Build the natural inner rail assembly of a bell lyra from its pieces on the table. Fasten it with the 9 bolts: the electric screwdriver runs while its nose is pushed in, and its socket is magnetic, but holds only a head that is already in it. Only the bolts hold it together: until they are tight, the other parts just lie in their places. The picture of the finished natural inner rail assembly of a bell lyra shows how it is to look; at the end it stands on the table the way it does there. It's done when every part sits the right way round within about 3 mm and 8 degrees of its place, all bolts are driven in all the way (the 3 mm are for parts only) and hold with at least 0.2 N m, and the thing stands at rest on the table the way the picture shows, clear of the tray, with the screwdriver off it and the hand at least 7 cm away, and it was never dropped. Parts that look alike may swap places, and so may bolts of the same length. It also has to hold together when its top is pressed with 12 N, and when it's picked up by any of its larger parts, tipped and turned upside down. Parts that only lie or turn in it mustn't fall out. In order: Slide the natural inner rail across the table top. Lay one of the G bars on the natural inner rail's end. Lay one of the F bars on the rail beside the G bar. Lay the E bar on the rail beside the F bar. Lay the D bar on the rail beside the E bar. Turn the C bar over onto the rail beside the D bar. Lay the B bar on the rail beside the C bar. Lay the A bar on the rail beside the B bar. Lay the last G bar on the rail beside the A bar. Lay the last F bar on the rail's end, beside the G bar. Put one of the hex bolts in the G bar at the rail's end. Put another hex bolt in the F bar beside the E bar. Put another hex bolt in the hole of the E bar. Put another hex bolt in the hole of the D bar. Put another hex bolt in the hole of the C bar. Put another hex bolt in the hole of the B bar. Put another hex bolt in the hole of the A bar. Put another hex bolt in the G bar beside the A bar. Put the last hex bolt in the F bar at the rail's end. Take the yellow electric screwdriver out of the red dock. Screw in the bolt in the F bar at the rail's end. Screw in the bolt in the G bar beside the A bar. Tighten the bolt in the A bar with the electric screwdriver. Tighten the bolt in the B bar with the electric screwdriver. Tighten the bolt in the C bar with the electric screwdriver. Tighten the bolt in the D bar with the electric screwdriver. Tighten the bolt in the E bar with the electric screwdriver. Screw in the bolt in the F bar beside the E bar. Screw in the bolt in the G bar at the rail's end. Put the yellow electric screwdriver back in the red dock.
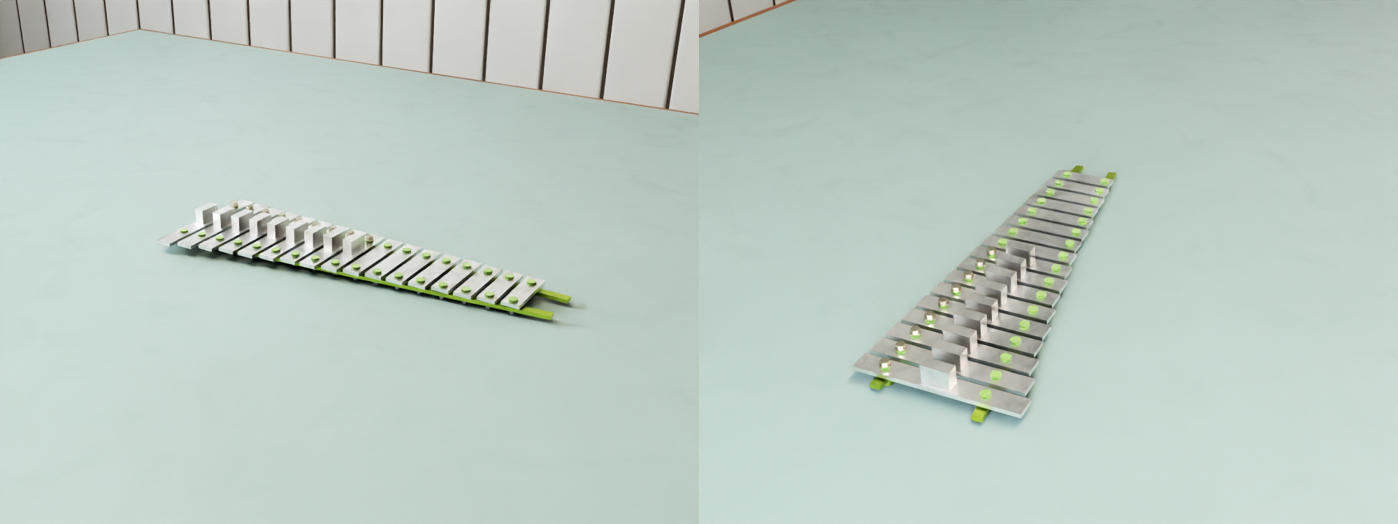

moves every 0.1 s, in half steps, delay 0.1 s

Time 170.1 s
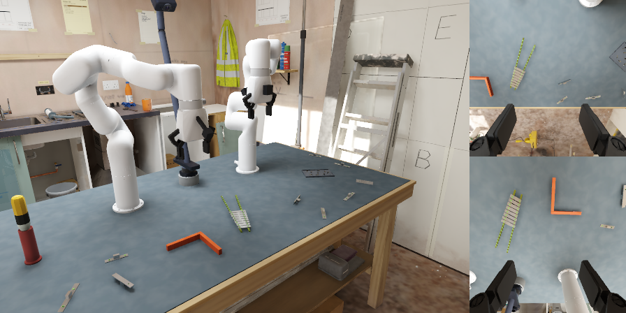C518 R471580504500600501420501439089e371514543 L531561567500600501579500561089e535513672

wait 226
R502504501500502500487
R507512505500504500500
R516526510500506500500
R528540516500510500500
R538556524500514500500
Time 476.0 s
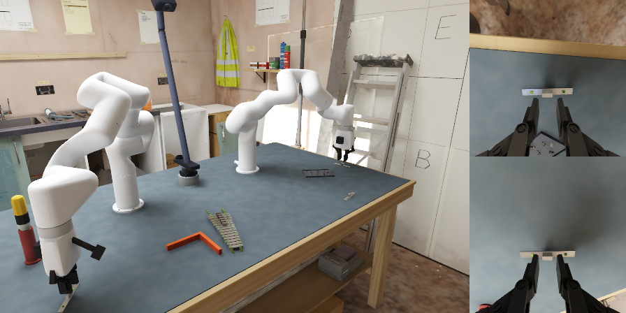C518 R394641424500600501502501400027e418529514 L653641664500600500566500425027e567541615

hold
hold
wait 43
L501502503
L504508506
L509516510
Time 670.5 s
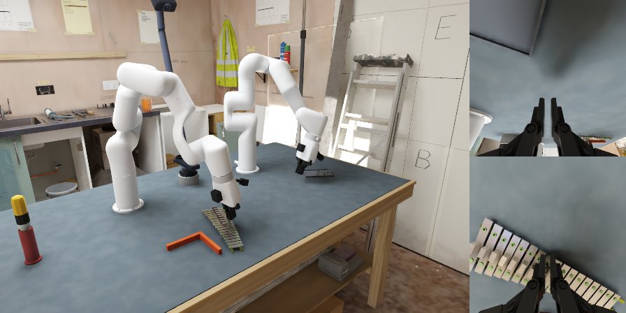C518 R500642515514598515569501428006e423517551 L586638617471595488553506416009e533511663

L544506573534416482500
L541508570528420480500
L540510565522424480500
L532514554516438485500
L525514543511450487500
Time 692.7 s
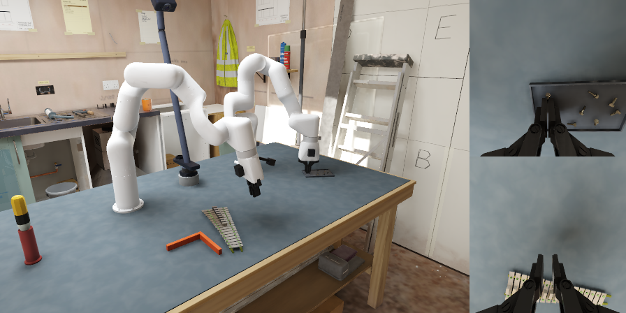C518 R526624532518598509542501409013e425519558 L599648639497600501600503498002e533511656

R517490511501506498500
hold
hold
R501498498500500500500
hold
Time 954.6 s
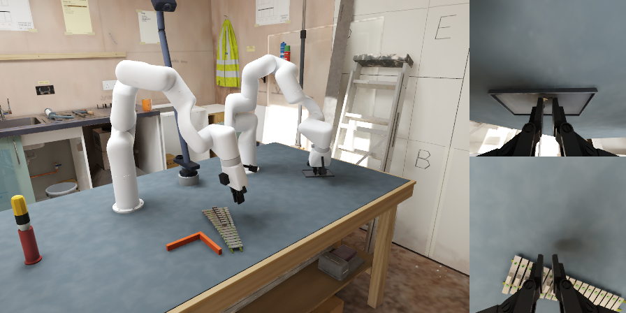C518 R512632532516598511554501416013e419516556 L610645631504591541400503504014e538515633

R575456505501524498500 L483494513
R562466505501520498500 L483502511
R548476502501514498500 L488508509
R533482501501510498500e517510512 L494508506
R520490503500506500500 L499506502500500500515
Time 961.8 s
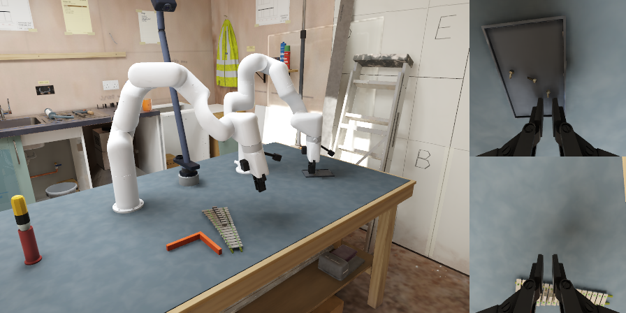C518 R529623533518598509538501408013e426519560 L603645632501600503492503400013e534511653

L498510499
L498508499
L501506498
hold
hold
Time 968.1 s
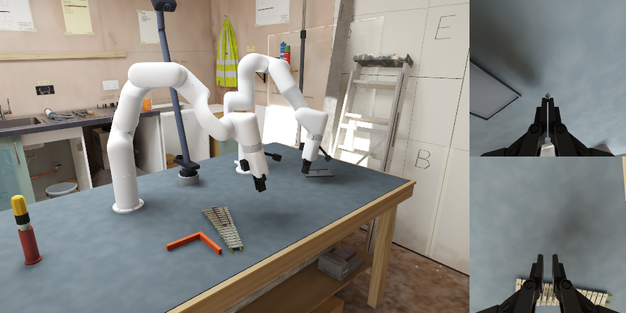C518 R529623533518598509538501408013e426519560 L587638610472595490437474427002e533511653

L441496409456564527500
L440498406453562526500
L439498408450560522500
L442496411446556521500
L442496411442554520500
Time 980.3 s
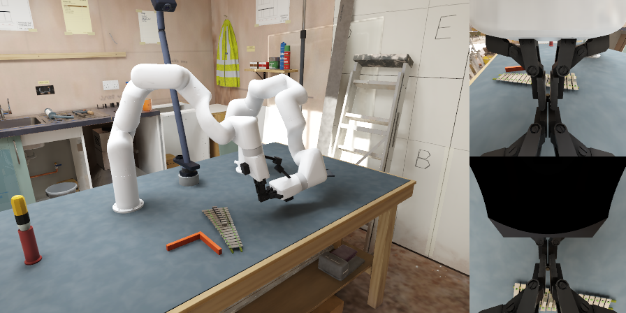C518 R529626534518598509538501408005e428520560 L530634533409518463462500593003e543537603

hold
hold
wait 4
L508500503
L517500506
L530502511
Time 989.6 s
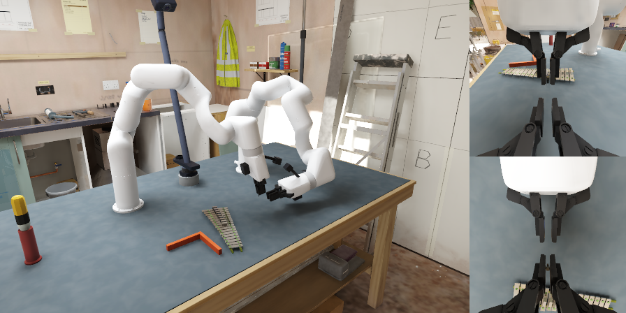C518 R528626534518598509539501408005e427520560 L539634538409518463462500593012e547538604

R451516501500486500500 L520486526520496497512
R431520503500480500500 L533490544532492494500e484470522
R416524504500474500500 L545494559541490491500
R416526504499474502500 L554502570546486489500
R418526505499476502500 L557508578553484489500
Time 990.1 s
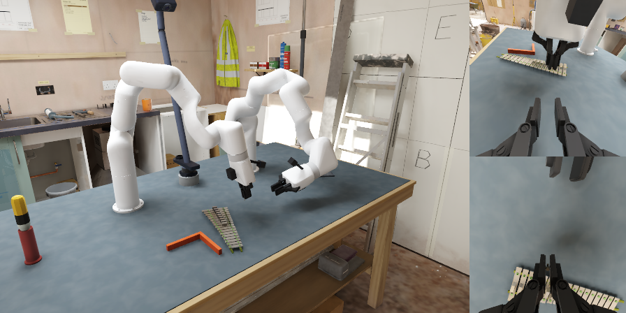C518 R510632534516598512556501417005e416515556 L549631549413534464455476586024e544529611

R432528505500480500500 L559510578553480489500
R445530499500484500500 L560510581552478487500
R466528501500490500500 L558510580552476487500e481476529
R481524500500496500500 L560508577550472486500
R493518502 L561508579548470485500
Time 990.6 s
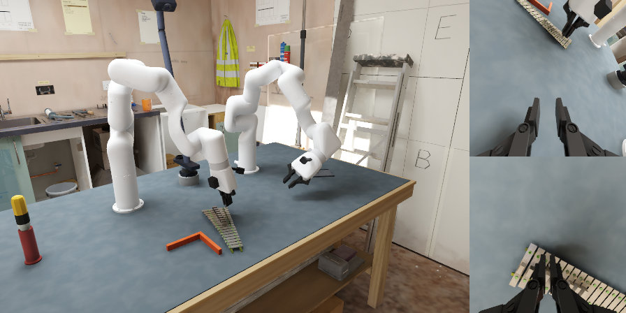C518 R495639535514598514567501426005e413513555 L565634571426559469435447554024e540522620

R498512499 L560508581548468485500
R500508500 L560508583547466483500
R500502500500498500500 L562506582543464481500e483482530
L561506579540462483500
L562506582539460480500
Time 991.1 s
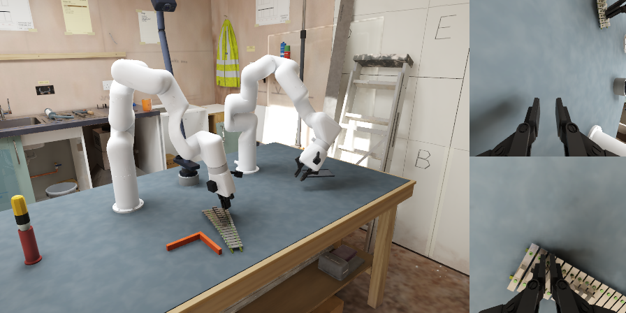C518 R495642535514598514568501427005e414514555 L581636594445581477417445505024e536516629

L562506582537460479500
L562506582533458478500
L563508580530456477500e490492522
L562508582530454477500
L561508579528454476500
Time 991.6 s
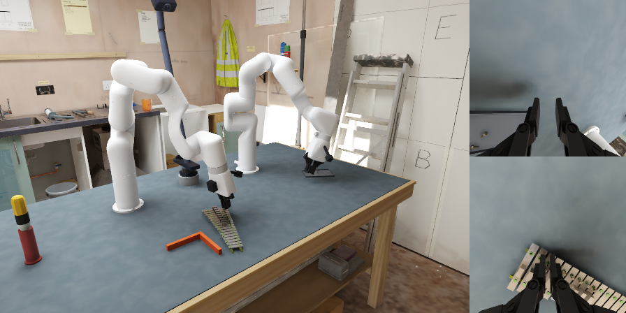C518 R495642535514598514568501427005e414514555 L599638616470595487417468454024e534514636

L561506579525454473500e491502488
L558510576520456473500
L554512568516460474500
L543516558514466479500
L535516544510474484500
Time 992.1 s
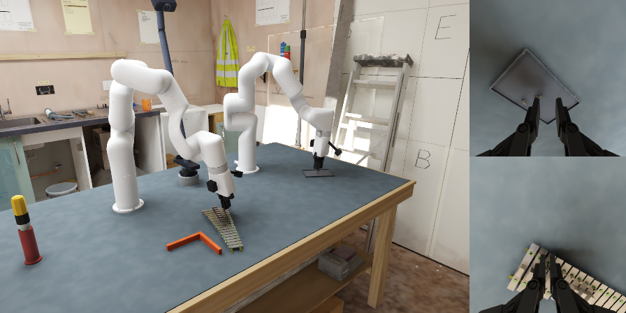C518 R495642535514598514568501427005e414514555 L614641637495600499440496420024e535516630

L522514527506484489500
L512512513503494492500
L505510504501498496500
hold
hold
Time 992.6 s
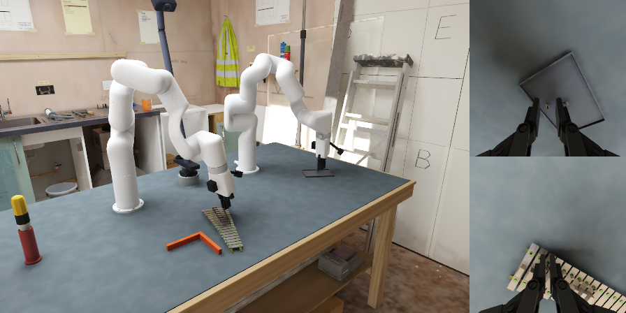C518 R495642535514598514568501427005e414514555 L618644642502600502449503414024e537517627

hold
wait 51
R502502501
hold
R500502500
R501504498
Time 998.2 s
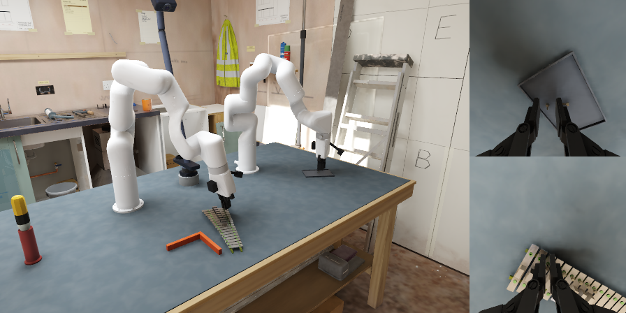C518 R495642535514598514568501427005e414514555 L618644642502600502449503414024e537517627

hold
R500504500
hold
hold
hold
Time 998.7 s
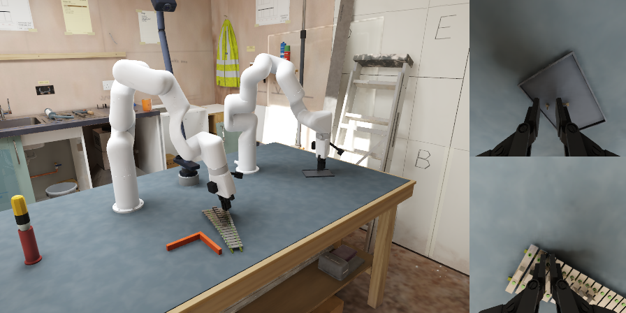C518 R495643535514598514568501427005e415514555 L618644642502600502449503414024e537517627

hold
hold
hold
hold
hold
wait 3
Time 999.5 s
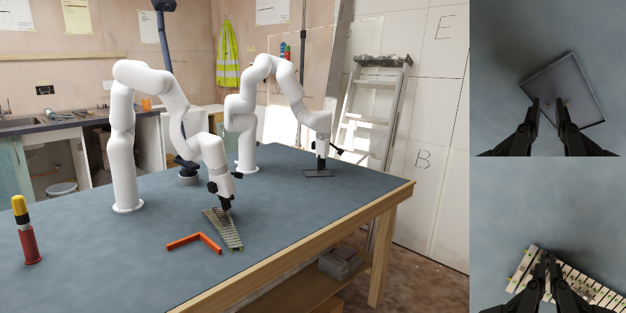C518 R495643535514598514568501427005e415514555 L618644642502600502449503414024e537517627

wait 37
R499502502
R499504502
R499504502
R500504500
R500504500
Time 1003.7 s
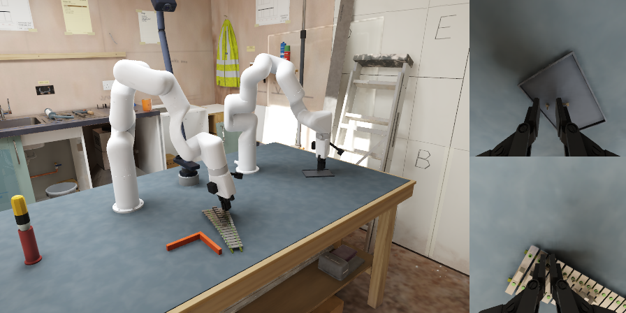C518 R495644535514598514568501427005e416514556 L618644642502600502449503414024e537517627

R500504500
R500502500
R499502502
hold
hold
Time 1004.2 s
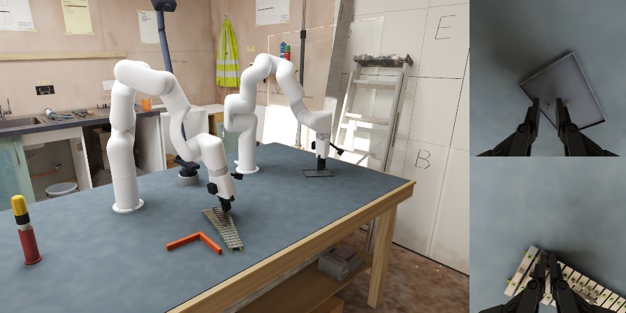C518 R495644535514598514568501427005e416515556 L618644642502600502449503414024e537517627

hold
hold
hold
hold
hold
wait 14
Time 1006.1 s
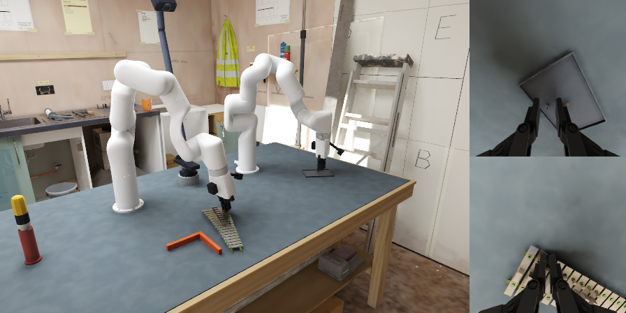C518 R495644535514598514568501427005e416515556 L618644642502600502449503414024e537517627

hold
hold
hold
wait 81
L500500500500500500486
R500502500
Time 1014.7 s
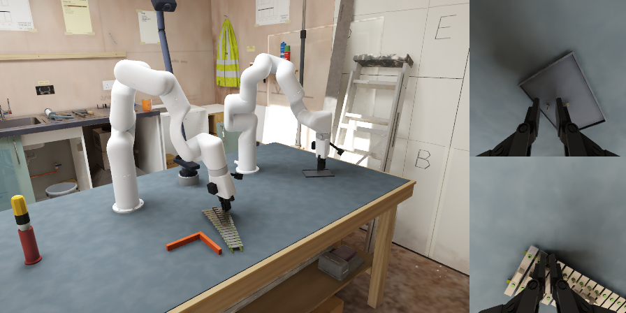C518 R495644535514598514568501427006e416515556 L618644642502600502449503414024e537517627

R501500498502500501514
R501500498502500501504 L500502500
R501500498500502500500 L500506500
L502510501500502500500
L502512501
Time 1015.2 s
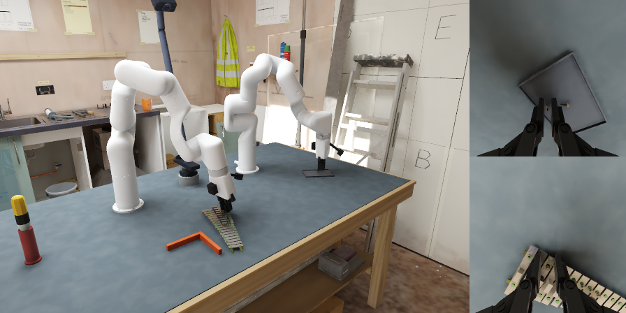C518 R495644535514598514568501427012e416515556 L618645642502600502448503414010e538518627

R500500500 L500512500
L500510500
R500498500 L499506502
R500494500 L500502500500500500496
R504486499
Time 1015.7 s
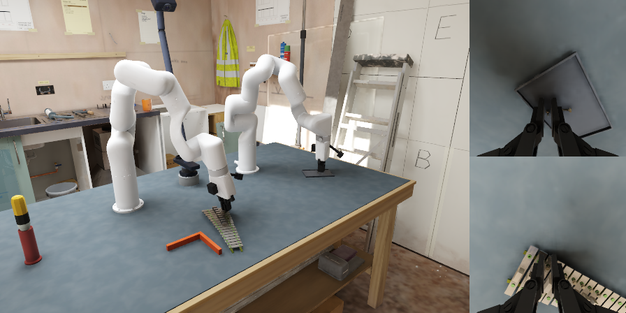C518 R495644535514598514568501427010e416514556 L618647642502600502448503415010e540519626

R513480498500504500503
R530472498500508500500
R543466498500514500500
R558460497500518500500 L500498500
R572458496500522500500 L499494497500500500497
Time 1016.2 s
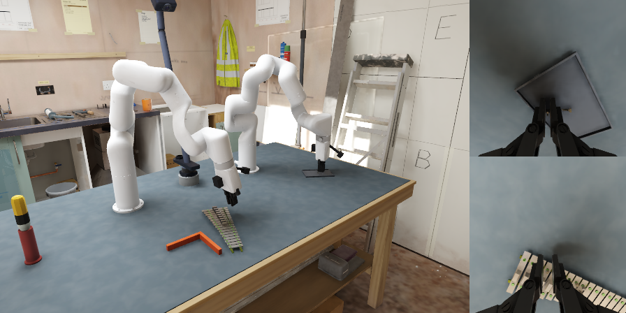C518 R504636535515598513560501420013e416514556 L618647643502600502448503414006e540519626

R582456497500524500500 L491490490
R580458497500524500500 L482490479
R572462496500520500500 L473494469
R560470498500518500500 L467498461e467492503
R543478498501514498500 L466502464
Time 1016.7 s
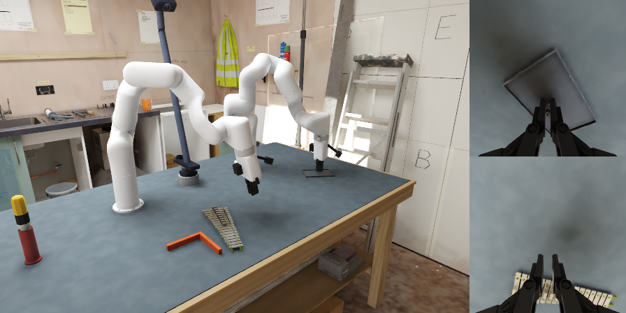C518 R525625534517598509542501409013e424518559 L613645636502600502448503414006e533516628

R530484500501508498500 L473506469
R515492499500504500500 L483508481
L491510488500500500504
L496508499500500500500
L498504499
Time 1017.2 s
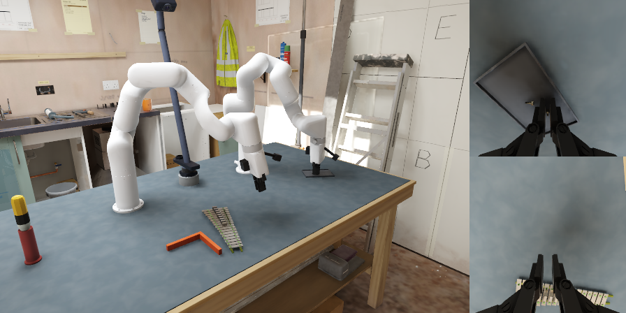C518 R529623534518598509538501408013e426519559 L609647631502600502448503414010e531516628

hold
hold
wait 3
L497500501
L494500504
L489502507
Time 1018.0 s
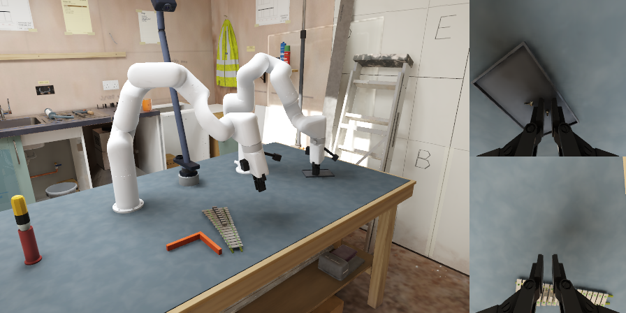C518 R529623534518598509538501408013e426519559 L608647632502600502448503414010e531516628

L487500508
L484500509
L483500513
L481500510
L487500508
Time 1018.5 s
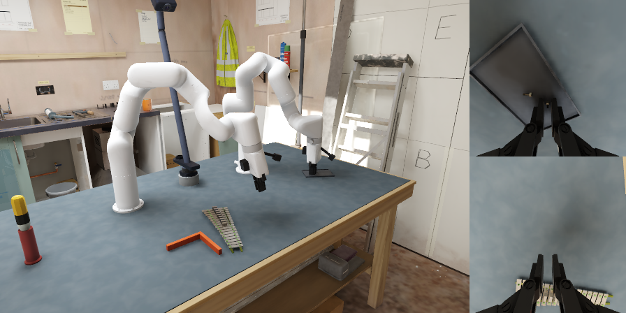C518 R529623534518598509538501408013e426519559 L604647634502600502448503414010e528514631

L492500506
L495500502
hold
hold
hold
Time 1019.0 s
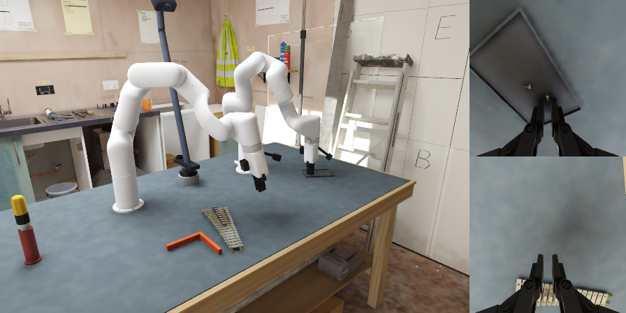C518 R529623534518598509538501408013e426519559 L602647635502600502448503414010e528514632

L500500500
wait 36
L500502500
hold
L500502500
hold
L500502500500500500490
hold
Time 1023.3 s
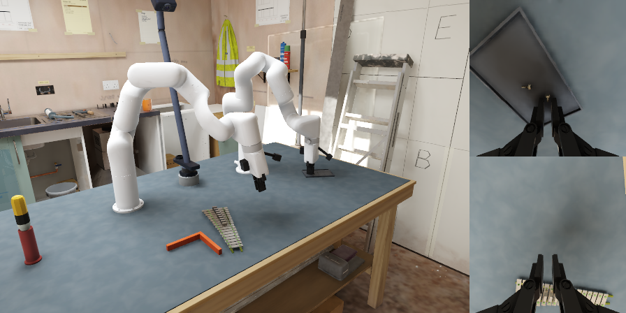C518 R529623534518598509538501408013e426519559 L602647635502600502448503415010e528514632

hold
hold
hold
hold
hold
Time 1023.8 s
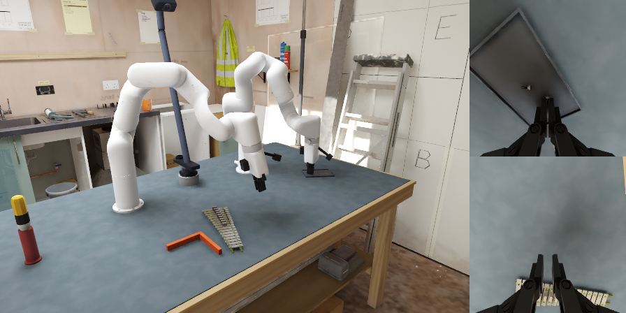C518 R529623534518598509538501408013e426519559 L602648635502600502448503415002e528514632

hold
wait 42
L497498501
L497492501
L501484498500502500500
L500474494
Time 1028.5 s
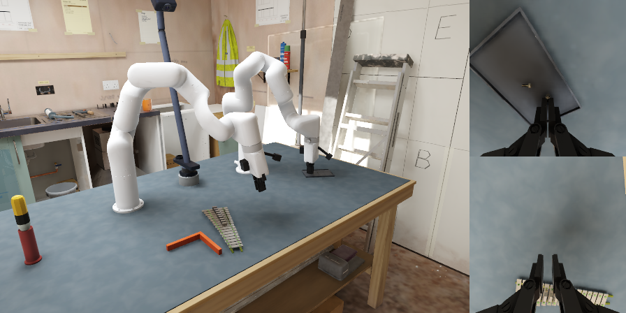C518 R529623534518598509538501408013e426519559 L602646635502600502448503415002e526514632

L499468480499508502500
L498468465499518504500
L497470444499528504500
L494478428498536506500
L493484413498544506500
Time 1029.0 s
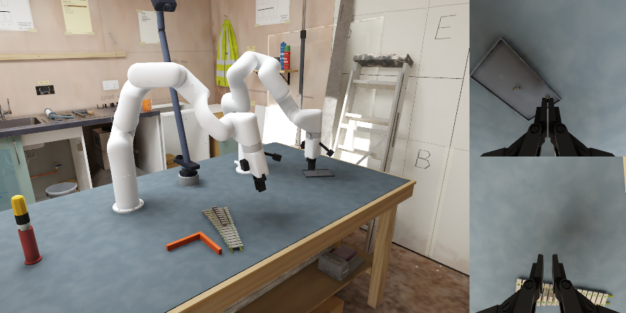C518 R529623534518598509538501408013e426519559 L601638623500600501431501427002e517515630

L492490404496546505500
L493490400496548505500
L495490402495548507500
L493490400494550504500
L491490399492550504500e516508480
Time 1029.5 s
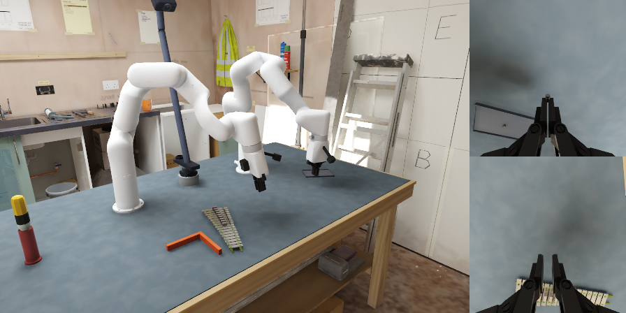C518 R529623534518598509538501408013e426519559 L599635596495600498406495466002e524514632

L488490402492548506500
L485492405490548509500
L472496413486548516500
L458498421479546522500
L440500430472546530500e518512479
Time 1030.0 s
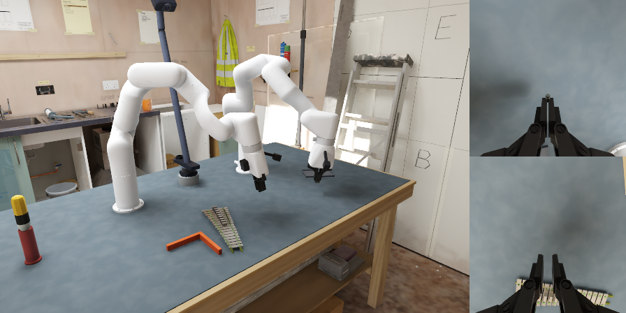C518 R529623534518598509538501408013e426519559 L593633571481598492402482513002e527518623

L423502436468548537500
L416504444462544542500
L414504448457540544500
L409506451450540546500
L408504448444538544500e533532461
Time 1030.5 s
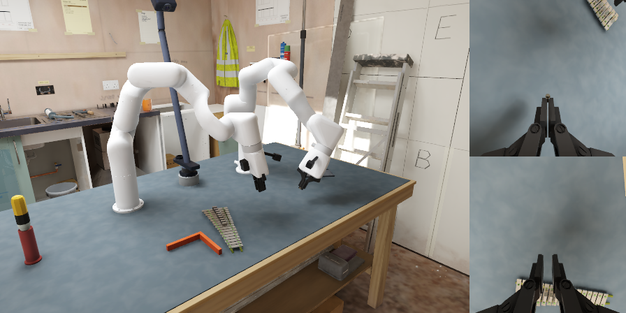C518 R529623534518598509538501408013e426519559 L569634554440576476430465562002e535523617

L410504449443532541500
L408504448441528540500
L413502452442522539500
L418500456445514534500
L425498460455510526500
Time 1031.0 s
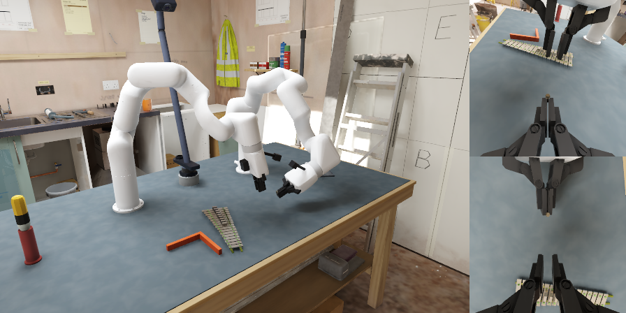C518 R529623534518598509538501408013e426519559 L545634540413533465459488590002e544533606

L433500468468506518500e502528475
L450498474480502510500
L455500482490500505500
L472500490
L481500493
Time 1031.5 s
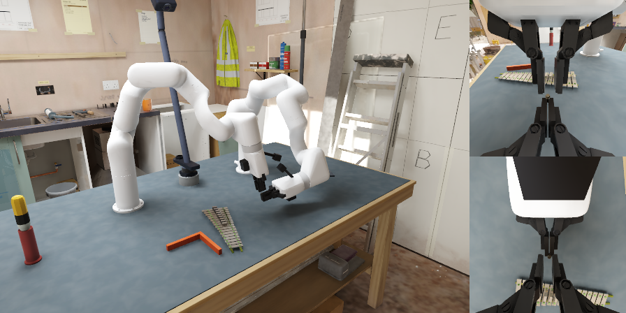C518 R529623534518598509538501408013e426519559 L531633534409518463462500593002e543537603

L491500497
hold
hold
hold
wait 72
R501504498
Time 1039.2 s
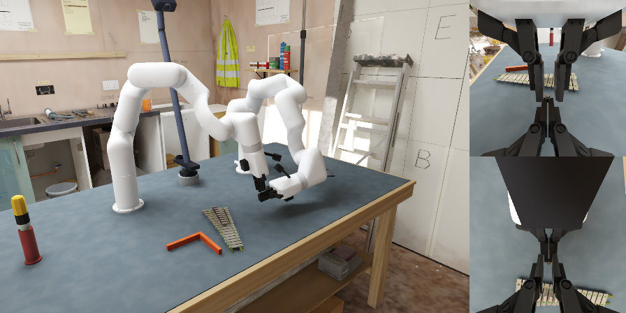C518 R529623534518598509538501408013e426519559 L530633533409519463462500592002e542536603

R503510499
R503512499
R502512501
R501510498
R500510500
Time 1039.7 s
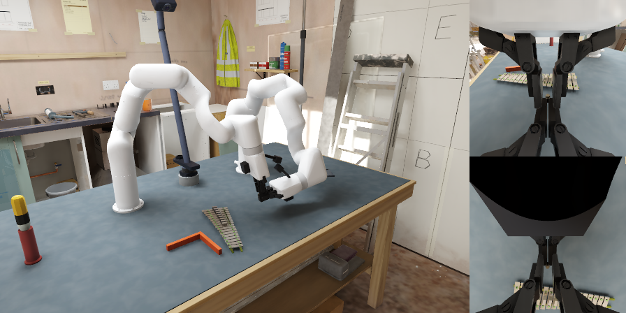C518 R529626533518598509538501408013e428520559 L530633533409519462462500592002e542536603

R500506500
hold
hold
R500498500500500500487
hold
hold
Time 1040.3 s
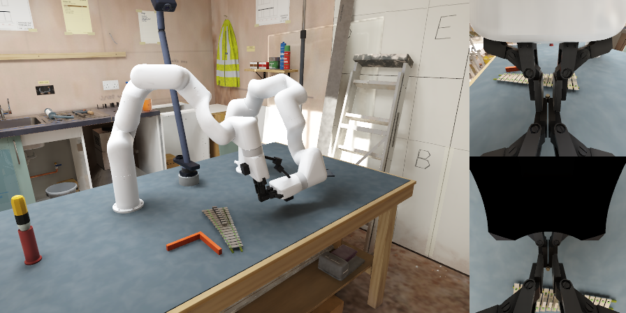C518 R529626534518598509538501408011e428520559 L530633533409519462462500592002e542536603

hold
hold
hold
hold
hold
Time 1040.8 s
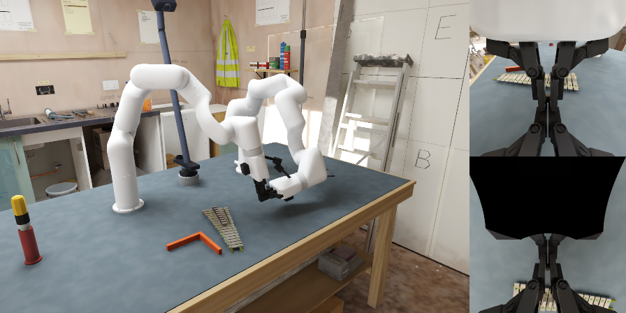C518 R529626533518598509538501408006e428520559 L530633533409519463462500592002e542536603

R500500500
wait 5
L500500500499500502514
L500500500499500502506
hold
hold
hold
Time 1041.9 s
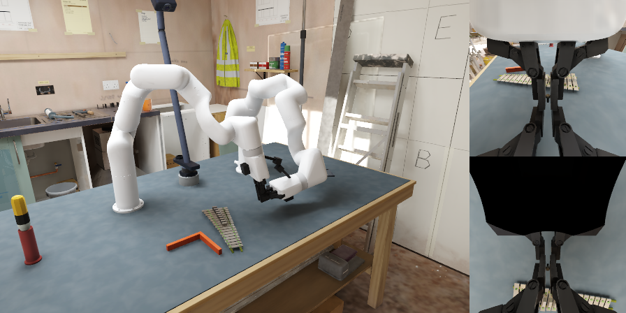C518 R529626533518598509538501408006e428520559 L530633533409518462462500592012e543537603

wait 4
L506502502
L515502505
L528502512
L537502515
L537504515
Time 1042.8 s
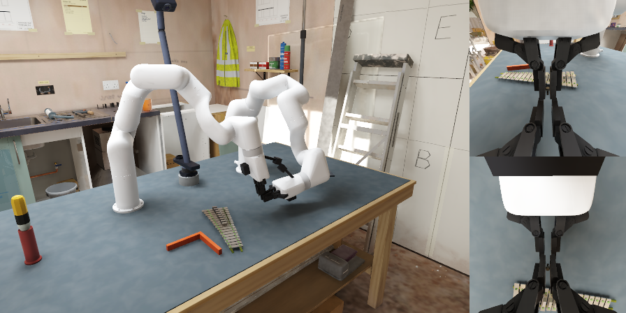C518 R529626533518598509538501408006e428520559 L535634536409518462462500592012e545538603

L528502512
L513500507
L506500502
hold
hold
hold
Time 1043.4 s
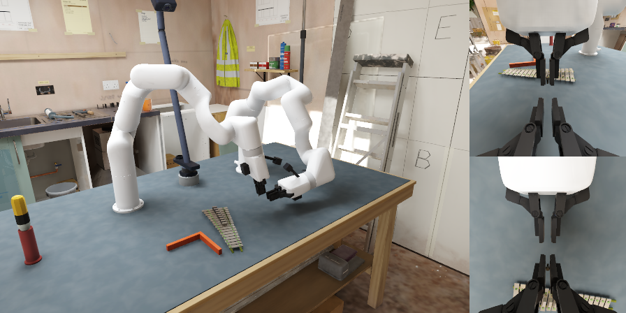C518 R529626533518598509538501408006e428520559 L539634537409518462462500592012e547539603

hold
L500500500
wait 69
R491504501500498500500 L501494503503500499500
R480506503500494500500 L504488506503500497500
R462510505500490500500 L515486518506500494500
R446514508500484500500 L524490534512498491503
R430520511500480500500 L538492550515496486503e484468526
R416524515499476502500 L547496566522496480503
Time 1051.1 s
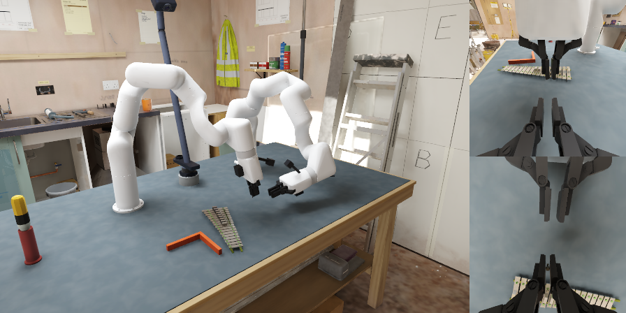C518 R519629535517598511547501412006e421516558 L543632543411526463461496592012e545532608

R414526514499474502500 L555502577525494477497
R416528515500474500500 L560506583528494476500
R430528511500480500500 L561508585528492474500
R449528507500486500500 L561508584527492473500
R466528505499490502500 L563510586528490474500e482472538
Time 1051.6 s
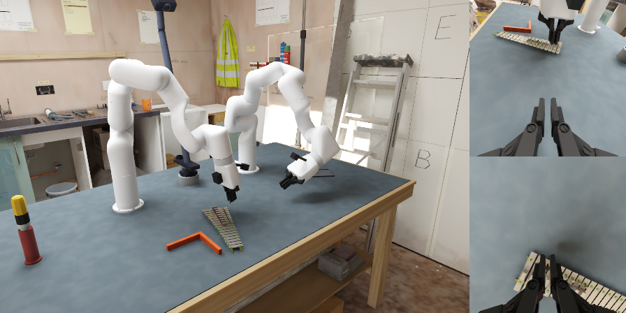C518 R498636539515598513565501424006e411513555 L559633565422553466452484586009e541522620

R482526502 L561510584527490473500
R492518504500498500500 L563510586527488473500
R496512499 L566508587527488473500
R500506500 L565508587525488473500
L563508586523486470500
